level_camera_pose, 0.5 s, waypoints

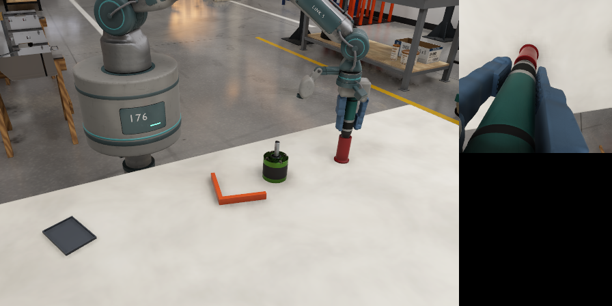R 348 512 1056, 1 100 1, -100 1 6, 35. Base. Camera 635, 0 50 87, 100 -1 0
R587628514501600501400501506035 B500500500

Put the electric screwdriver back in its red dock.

R587629514502600501400501506025
